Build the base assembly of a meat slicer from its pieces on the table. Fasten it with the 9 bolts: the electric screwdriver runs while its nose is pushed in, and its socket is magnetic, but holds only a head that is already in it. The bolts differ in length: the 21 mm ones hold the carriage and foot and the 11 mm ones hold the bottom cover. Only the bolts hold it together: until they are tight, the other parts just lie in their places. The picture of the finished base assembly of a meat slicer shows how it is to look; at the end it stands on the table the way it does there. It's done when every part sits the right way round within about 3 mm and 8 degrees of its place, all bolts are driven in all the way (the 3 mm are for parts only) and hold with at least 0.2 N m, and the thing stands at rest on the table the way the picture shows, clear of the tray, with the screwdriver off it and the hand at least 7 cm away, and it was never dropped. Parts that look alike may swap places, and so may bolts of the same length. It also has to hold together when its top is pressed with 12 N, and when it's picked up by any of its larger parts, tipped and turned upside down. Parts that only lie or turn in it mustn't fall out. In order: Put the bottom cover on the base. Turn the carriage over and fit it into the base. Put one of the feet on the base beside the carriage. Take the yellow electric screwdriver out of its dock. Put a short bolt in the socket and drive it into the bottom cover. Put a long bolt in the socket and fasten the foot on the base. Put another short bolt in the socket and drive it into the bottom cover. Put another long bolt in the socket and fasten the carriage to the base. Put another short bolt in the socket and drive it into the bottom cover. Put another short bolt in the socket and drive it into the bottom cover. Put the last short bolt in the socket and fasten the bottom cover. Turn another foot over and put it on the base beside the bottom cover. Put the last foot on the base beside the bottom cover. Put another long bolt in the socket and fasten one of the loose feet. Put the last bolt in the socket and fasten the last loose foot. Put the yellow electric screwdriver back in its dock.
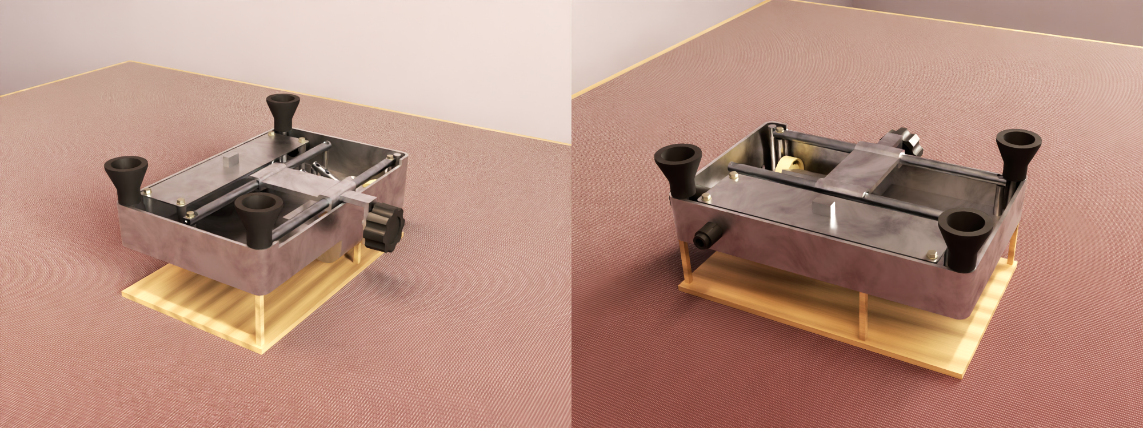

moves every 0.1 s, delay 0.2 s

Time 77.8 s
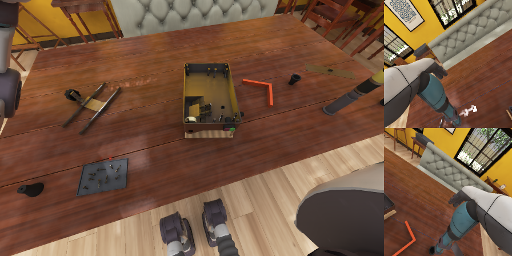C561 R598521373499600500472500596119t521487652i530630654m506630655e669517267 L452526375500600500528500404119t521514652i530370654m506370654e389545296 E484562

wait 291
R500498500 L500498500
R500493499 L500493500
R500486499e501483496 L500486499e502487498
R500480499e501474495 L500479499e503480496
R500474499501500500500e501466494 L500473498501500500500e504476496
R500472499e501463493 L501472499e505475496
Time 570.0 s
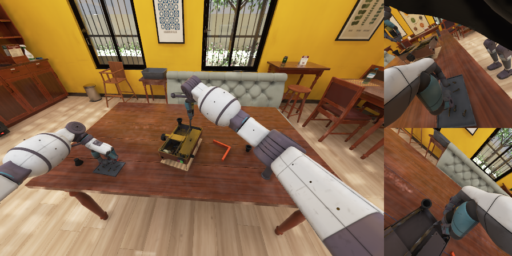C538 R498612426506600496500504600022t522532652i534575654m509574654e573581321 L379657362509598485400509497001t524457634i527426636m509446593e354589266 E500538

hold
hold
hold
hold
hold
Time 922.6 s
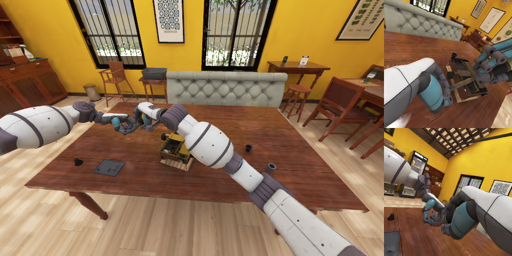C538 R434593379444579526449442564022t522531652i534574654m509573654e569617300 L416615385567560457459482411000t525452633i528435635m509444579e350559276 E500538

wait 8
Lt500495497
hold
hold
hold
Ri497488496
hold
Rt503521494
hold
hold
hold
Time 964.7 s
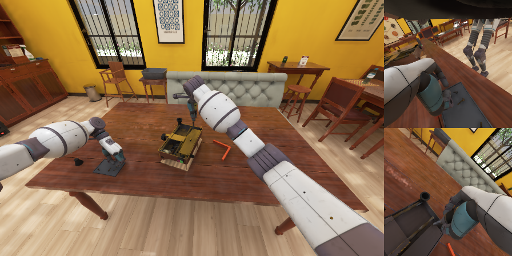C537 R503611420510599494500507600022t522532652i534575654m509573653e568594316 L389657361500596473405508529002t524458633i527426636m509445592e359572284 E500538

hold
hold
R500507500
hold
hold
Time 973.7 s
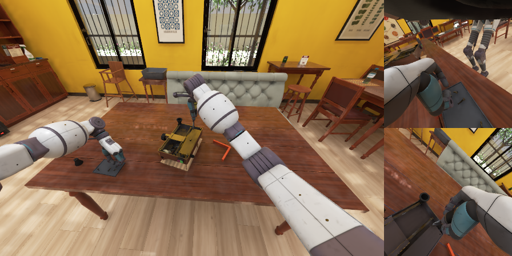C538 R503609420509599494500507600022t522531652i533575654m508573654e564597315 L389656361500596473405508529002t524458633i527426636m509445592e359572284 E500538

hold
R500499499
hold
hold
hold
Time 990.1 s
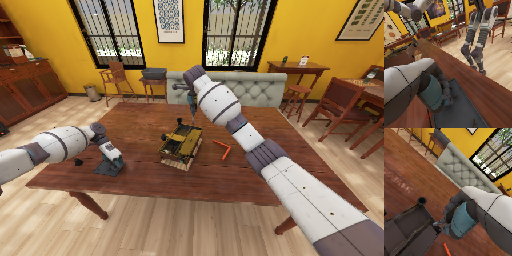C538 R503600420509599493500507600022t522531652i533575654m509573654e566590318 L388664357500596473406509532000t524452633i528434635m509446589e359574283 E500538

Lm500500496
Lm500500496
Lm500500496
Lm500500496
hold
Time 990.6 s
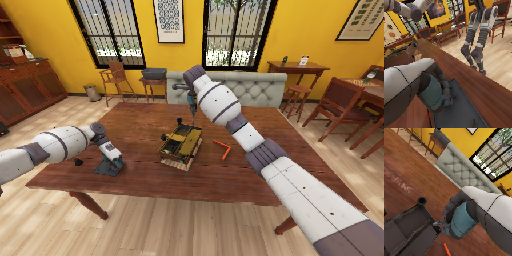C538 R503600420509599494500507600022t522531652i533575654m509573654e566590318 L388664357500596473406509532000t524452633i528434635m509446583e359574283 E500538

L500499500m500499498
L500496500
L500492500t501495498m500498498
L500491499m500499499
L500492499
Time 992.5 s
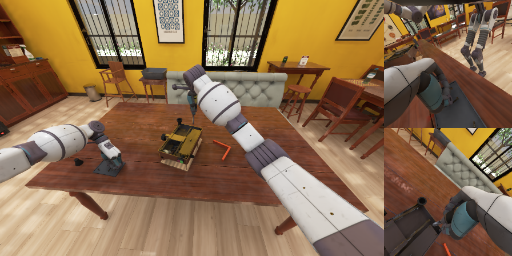C538 R503600420509599493500507600022t522531652i533575654m509573654e566590318 L388661357500596473406509532000t524452633i528435636m509444579e357573282 E500538

hold
hold
Lt501495497
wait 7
Li500503498
hold
hold
hold
Rt502520494
hold
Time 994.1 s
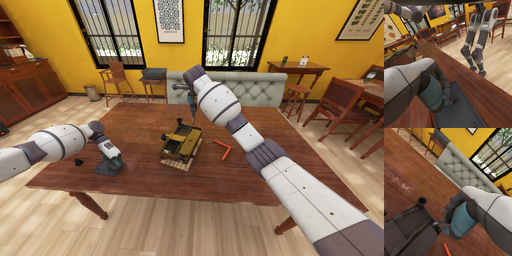C538 R503600420509599493500507600022t522531652i533575654m509573654e566590318 L388661357500596473406509532000t524452633i528435635m509444579e357573282 E500538

hold
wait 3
R498498498500499499500 L500497500
R495496497501497499500 L501494500
R490494494503494499500 L501491501499498501500
R486493492504492499500e505502499 L502488502499496502500
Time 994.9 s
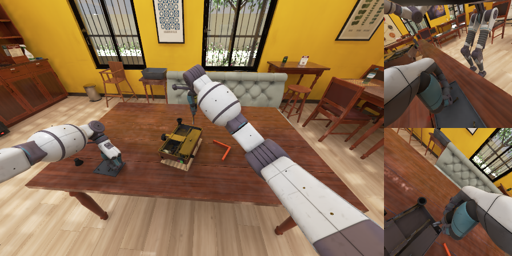C538 R502600420510599493499507600022t521531652i533575654m509573654e566590318 L388660357500596473406509532000t524452633i528435635m509444579e357573282 E500538

R481491489505489499500 L503485505498493502500
R478488487506486499500 L504484507496491502500e499492503
R475489486507484499500 L506485510495488503500
R476491485507484499500 L508486511494485504500
R476491485507484500500 L509486512494484504500
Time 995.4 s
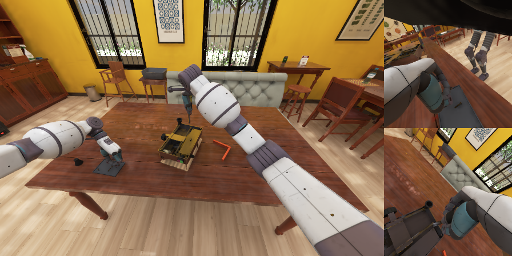C538 R494595416512599503482499598022t521531652i533575654m509573654e568591317 L389653358500595470403507523000t524452633i528435635m509444579e356569282 E500538

R476492484508484501500 L508486513494484503500
R476494484508484501500t503521495 L508487512493484503500
R477495484507484501500 L508487511493483502500
R478494484507484502500 L509487512493483502500e501493502
R479495484507484502500 L508487512493484502500
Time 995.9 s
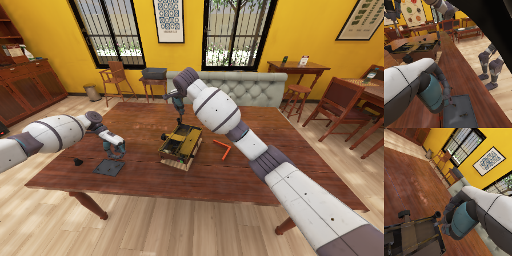C538 R480591408509597523453484587022t521531652i533575654m509573654e571596314 L394645365505591458400501492000t524452633i528435635m509444579e357567284 E500538

R479495483507483502500 L508486512493484501500
R480496483506483503500 L508488512493484501500i500503499
R480495483506484504500 L508487512493483500500
R480495483506484504500e509506495 L509487511493483499500
R480495483506484504500 L508487510493484499500t501494497
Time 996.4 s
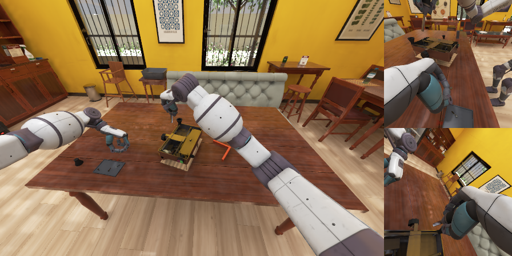C538 R470590401499594535432473569022t521531652i533575654m509573654e573600312 L398639370515585450406496466000t524452633i528435635m509444579e358565285 E500538

R481495483506484504500 L508487510493484499500
R482496483506483505500 L508487511493484498500e496494497
R482496483506483506500 L507488511493483498500
R483496483505484506500 L508487510493483497500
R483495483505484506500 L508487509493483497500
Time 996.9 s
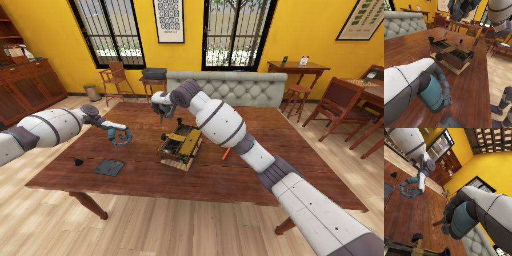C538 R459587392481588543418462543022t521531652i533575654m509573654e577603309 L403632376532578445420491441000t524451633i528435636m509444579e357564285 E500538

R483496483504483506500 L508487509494484497500
R484497483504483506500 L509487510494484496500
R484496484504483506500 L509487510494484495500
R484497485503484506500 L508488508494484495500
R485498487502486506500 L509486506496486496500e491493489
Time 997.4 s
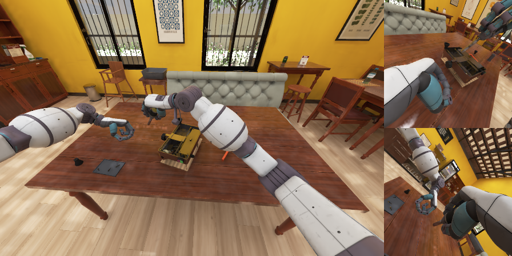C538 R449585383460581543414450514022t521531652i533575654m509573654e579605307 L409625382551569448440486421000t524451633i528435636m509444579e354562281 E500538

R485501489502488506500 L510486504497489497500
R487503493502491504500 L510487502498492498500
R488508497501494502500 L509492499498495498500
R490507501500497501500 L506493499
R491508502 L504495499
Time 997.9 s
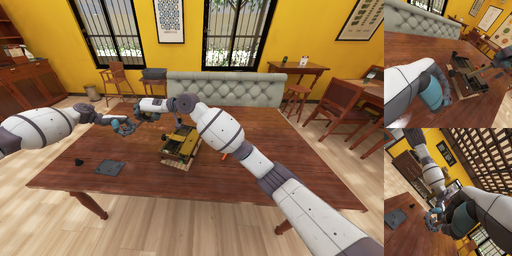C538 R440585377443574536419442491022t521531652i533575654m509573654e577608306 L414619385566561456457482411000t524451633i528435636m509444579e350560277 E500538

R494505501
R497503501
hold
hold
R500499499 L500500500
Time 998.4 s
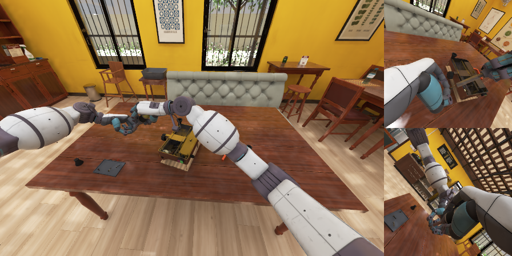C538 R436589377442573535420441489022t521531652i533575654m509573654e573609306 L416616385568560457459482411000t524451633i528435636m509444579e350560276 E500538

hold
hold
hold
Lt501494496
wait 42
R501500500
R503503499501499503500
R505507499502498506500
R507510500503498507500
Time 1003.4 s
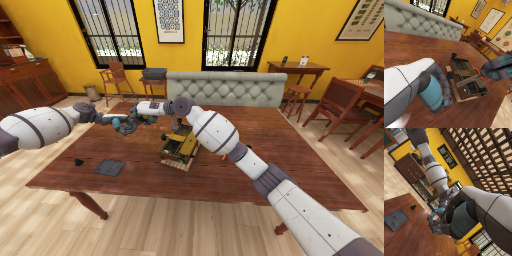C538 R436589377441573535420441489022t521531652i533575654m509573654e573609306 L416616385568560457459482411000t524451633i528435636m509444579e350560276 E500538

R507510501504498508500
R507511500504497509500
R506511499503497508500
R504509500502498506500 L500499500
R501507500502499504500
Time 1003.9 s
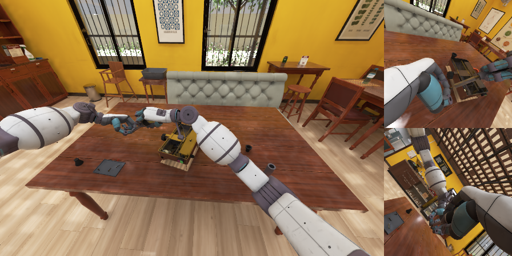C538 R439594377430562536430431482022t521531653i533575654m509573654e574618298 L416616385568560457459482411000t524451633i528435636m509444579e350560276 E500538

R498504500
R497502500
R498500501500499499500
R499500501501499499500
R499499501501499499500
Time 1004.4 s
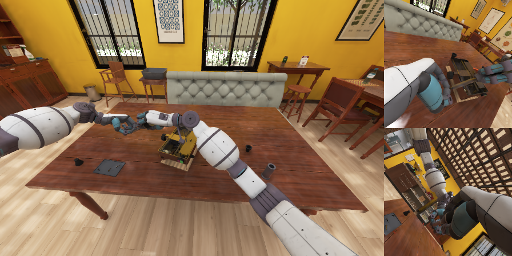C538 R439597378426557536434428479022t521531653i533575654m509573654e571624294 L416616385568560457459482411000t524451633i528435636m509444579e350560276 E500538

R499498500501499498500
R497495501501497495500
R496493502502495493500e501481519
R495492504503493490500
R495494503503492489500
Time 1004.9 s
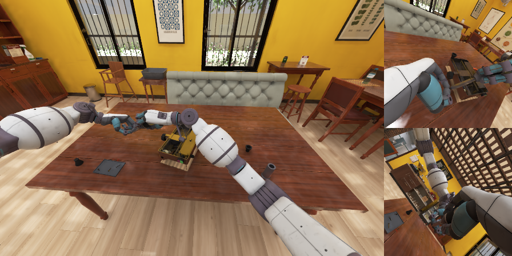C538 R437596378428560535431432475022t521531653i533574654m509573654e570621296 L416616385568560457459482411000t524451633i528435636m509444579e350560276 E500538

R496493503502494492500t503521494
R497497501499498495500
R499498500495504499500
R501498500493507501500
R502499499496503501500
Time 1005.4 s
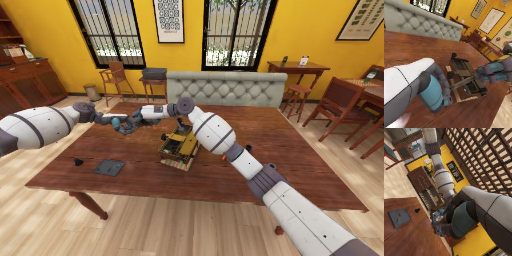C538 R436594379433568530425441470022t521531652i533574654m509573654e569611305 L416616385568560457459482411000t524451633i528435636m509444579e350560276 E500538

R501499499501499499500 L500499500
R501499499502498499500
hold
hold
hold
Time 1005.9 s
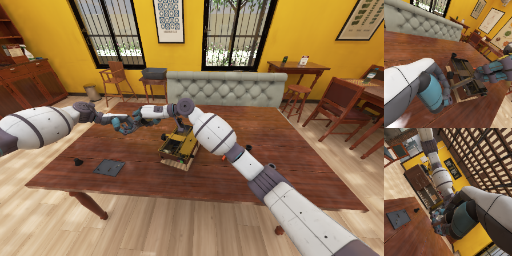C538 R436594379434568530425440472022t521531652i533574654m509573654e570611305 L416616385568560457459482411000t524451633i528435636m509444579e350560276 E500538

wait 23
R500499500
L500500500t501496497i500502499
Lt500499499i500501500
R500500499 Lt500501500i500499500
hold
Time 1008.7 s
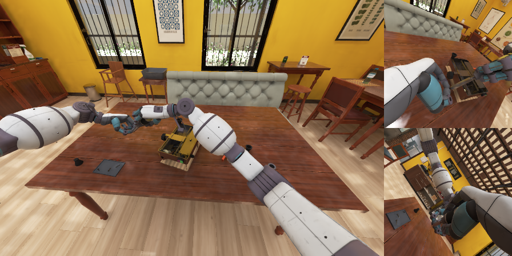C538 R436594379433568530425440472022t521531652i533574654m509573654e570611305 L416616385568560457459482411000t524452633i528435636m509444579e350560276 E500538

L500500499t500501500i500499500
Lt500502500i500498500
Lt500504500i499496500m500500501
Lt500507500i499492500m500501506
Lt500507500i499491500m500500507
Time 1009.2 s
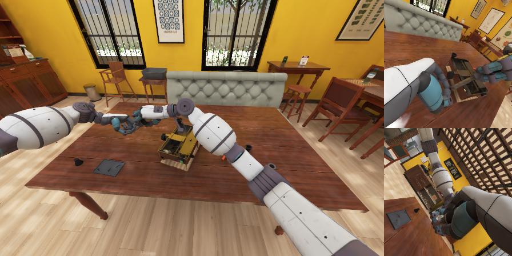C538 R436594379434568530425440472022t521531652i533574654m509573654e570611305 L416616385568560457459482411000t524453633i528433636m509444579e349560276 E500538

Lm500500507
Lt500501500m499500507
Lm499501506
Lm500501505
R500499500 Lm500500502
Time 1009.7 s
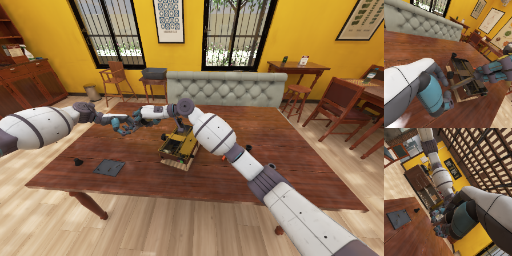C538 R436594379434568530425440472022t521531652i533574654m509573654e570611305 L416616385568560457459482411006t524460633i526423636m509445589e349560276 E500538

Lm500500502
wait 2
R501498499 L499500501
R502497499 L497500501500499500500
R507494500500500499500 L493501501501498501500
R513491501500501498500 L489502500501496501500t500498500i500502500
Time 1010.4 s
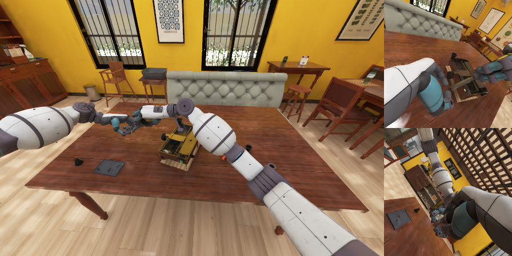C538 R436594379434568530425440472022t521531652i533574654m509573654e570611305 L416616385568560457459482411005t524460633i526423636m508446593e350560276 E500538

R521490506499504495500 L486504498501492502500t500498499i500502499m500500499
R527492512497507493500 L484507496502488503500t501496498i501504498m500500497e484493476
R531494518496509490500 L484508493503484504500t501496498i501505498m500501496
R534498523495511488500e525473510 L485508490503483504500m500500496
R535498525495512487500 L486508488503482505500t500498500m500500496
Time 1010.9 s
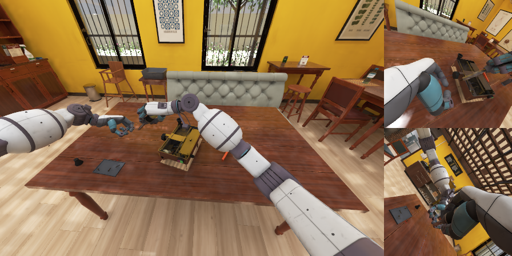C538 R444591382439573532421444477022t521531652i533574654m509573654e576607306 L410618385570563466469483406002t524458632i527425635m508446592e346558270 E500538

R536499525494513488500 L486509488503482505500t499503502i499497502m500500503
R537500524493513488500 L487509488502482505500
R539500524493513488500 L487508488502482505500
R540499524493512488500 L487508489502482506500i500499500m500499502
R540500523492512488500e513473508 L488509489501482506500
